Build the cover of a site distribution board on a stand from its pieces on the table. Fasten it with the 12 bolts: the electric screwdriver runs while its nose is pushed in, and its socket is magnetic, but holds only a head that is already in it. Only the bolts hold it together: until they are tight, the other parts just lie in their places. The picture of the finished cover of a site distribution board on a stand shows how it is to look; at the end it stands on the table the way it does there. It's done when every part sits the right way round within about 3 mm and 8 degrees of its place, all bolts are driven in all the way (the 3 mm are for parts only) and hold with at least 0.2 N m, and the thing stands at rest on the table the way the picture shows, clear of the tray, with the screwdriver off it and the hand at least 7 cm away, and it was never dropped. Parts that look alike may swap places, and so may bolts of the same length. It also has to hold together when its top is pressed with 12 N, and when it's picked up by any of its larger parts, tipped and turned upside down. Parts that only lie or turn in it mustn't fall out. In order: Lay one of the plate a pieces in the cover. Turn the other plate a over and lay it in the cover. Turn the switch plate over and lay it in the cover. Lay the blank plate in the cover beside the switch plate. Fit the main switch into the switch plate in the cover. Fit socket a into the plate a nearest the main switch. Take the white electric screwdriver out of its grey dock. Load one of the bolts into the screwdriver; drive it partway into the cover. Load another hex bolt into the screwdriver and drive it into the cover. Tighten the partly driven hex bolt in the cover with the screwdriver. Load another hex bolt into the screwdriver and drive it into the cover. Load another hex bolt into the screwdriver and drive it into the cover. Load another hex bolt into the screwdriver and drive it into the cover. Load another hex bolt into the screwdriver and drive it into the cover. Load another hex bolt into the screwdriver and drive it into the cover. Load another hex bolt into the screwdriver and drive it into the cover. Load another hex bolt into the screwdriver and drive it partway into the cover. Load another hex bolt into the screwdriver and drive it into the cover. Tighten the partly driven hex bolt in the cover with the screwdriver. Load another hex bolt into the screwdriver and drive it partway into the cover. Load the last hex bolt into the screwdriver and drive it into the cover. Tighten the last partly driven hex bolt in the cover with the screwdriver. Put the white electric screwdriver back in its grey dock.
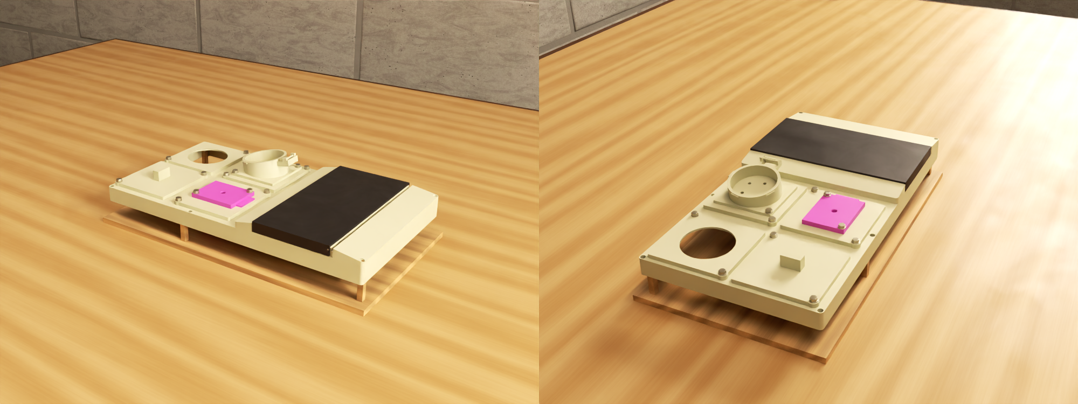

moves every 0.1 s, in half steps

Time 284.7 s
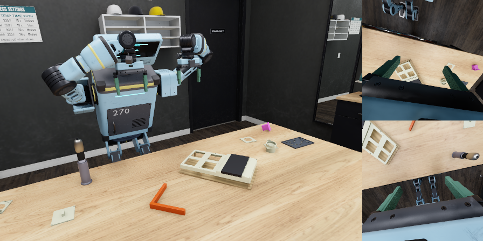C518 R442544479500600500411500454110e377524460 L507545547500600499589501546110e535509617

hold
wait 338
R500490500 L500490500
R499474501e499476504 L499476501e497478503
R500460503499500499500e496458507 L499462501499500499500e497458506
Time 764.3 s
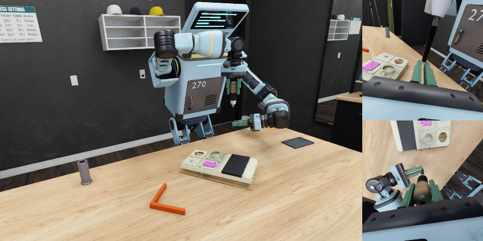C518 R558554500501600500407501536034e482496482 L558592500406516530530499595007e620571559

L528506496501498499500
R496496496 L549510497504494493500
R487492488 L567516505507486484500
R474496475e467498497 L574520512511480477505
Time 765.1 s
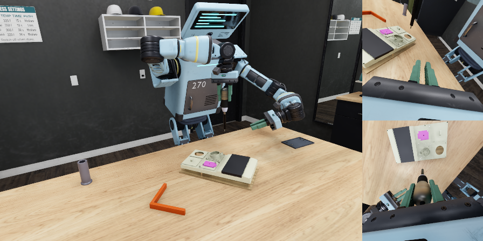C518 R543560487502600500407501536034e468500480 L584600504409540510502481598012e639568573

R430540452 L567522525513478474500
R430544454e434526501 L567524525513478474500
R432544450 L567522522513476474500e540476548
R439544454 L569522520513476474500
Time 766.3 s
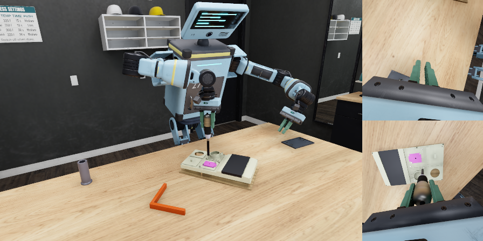C518 R523585472501600500407501536034e448514480 L629614518448585488439473574012e659553599

R501500501 L573520527512478473500
R501500501 L573520527513476474500
R500502500 L574522526515476473500
L576522524515476473500
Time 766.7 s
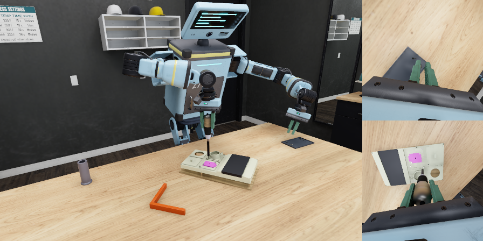C518 R524586472501600500407501536034e448514480 L645619524468594490422480560012e661550604

L574520523512476473500
L573518524512478473500
L570520527513478474500
L566522526513476474500e503490500
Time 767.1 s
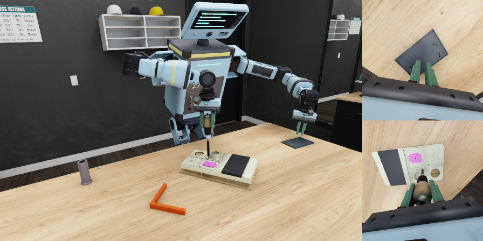C518 R524586472501600500407501536034e448514480 L661623529488599495410491543012e661548606

R500500503 L563526526512478476500
L550530519508484480500
R500500500 L523538511
L504534501501498496500
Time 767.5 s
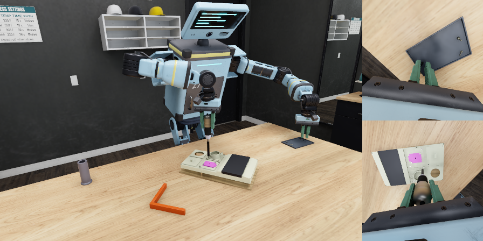C518 R524586472501600500407501536034e448514479 L669631532500600500406500534012e661549605

L500518497501500499500
L501506499
L500504500
hold
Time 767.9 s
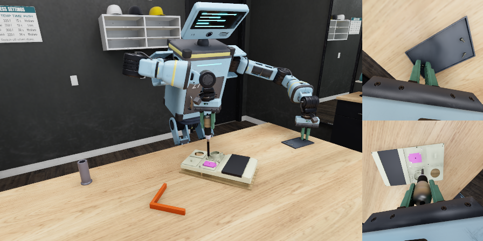C518 R524586472501600500407501536034e448514479 L669632532500600500406500534012e661550604

hold
hold
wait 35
L499502501
R500500500 L499504501
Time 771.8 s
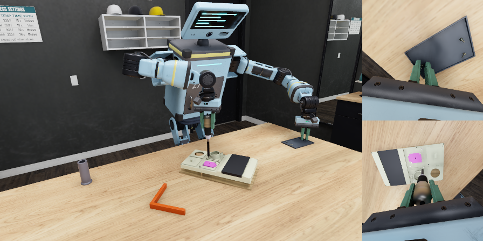C518 R524586472501600500407501536034e448514479 L669633532500600500406500534012e661550604

L500506500
R500500500 L500506500
R500500500 L499506499
R500502500 L497508500
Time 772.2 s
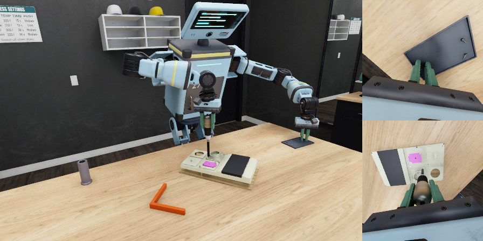C518 R524587472501600500407501536034e448515479 L668634532500600500406500534012e660551603

R500502500 L499508501
R500502500 L501506501
hold
hold
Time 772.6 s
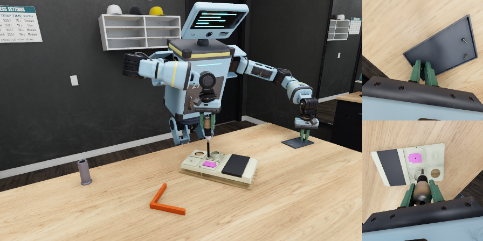C518 R524587472501600500407501536034e448515479 L668635532500600500406500534012e660551603

L500502500500500500488
hold
R501500501
hold
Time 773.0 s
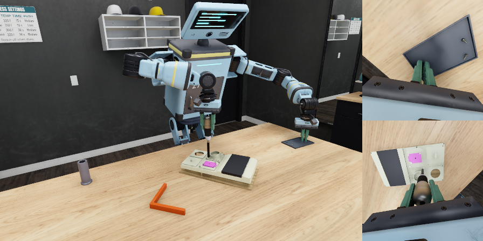C518 R524587472501600500407501536034e448515479 L668635532500600500406500534006e660551603

hold
L496500499
L490498496
R500500500 L484496491
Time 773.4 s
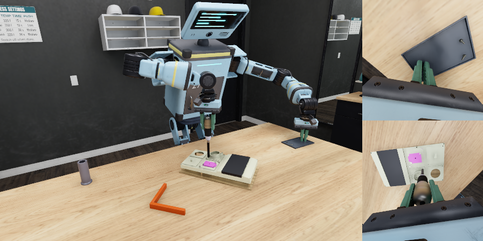C518 R524587472501600500407501536034e448515479 L667635531500600500406500534006e660551603

L481496488
L481500488
R499502499 L483502489500500500514
L487502493500500500506
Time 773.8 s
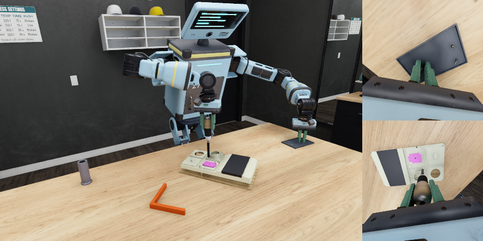C518 R524587472501600500407501536034e448515479 L663634529500600500406500534018e660552601

R500502500
L500494503
L503484508
L508484515
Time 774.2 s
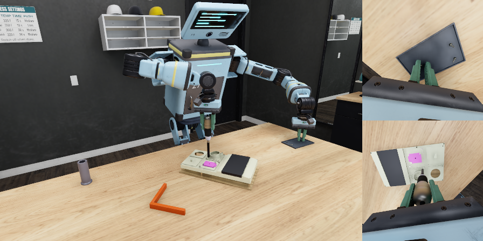C518 R524587472501600500407501536034e448515479 L663633530500600500406500535012e660551602

L511492521
L509498519
L505500510
hold
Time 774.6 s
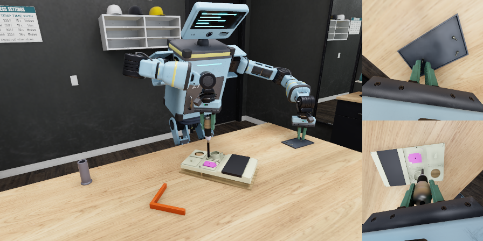C518 R524587472501600500407501536034e448515479 L665632533500600500406500534012e661550606

hold
hold
hold
hold
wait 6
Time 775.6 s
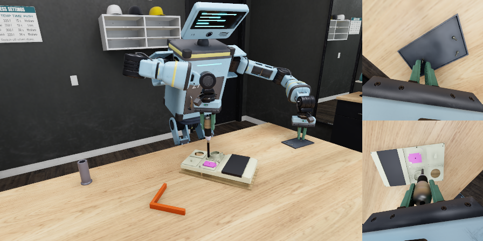C518 R524587472501600500407501536034e448515479 L665632533500600500406500534012e661550605

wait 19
R500504500 L503502500
R500508500 L504506501
R500510500
R500510500 L500506500
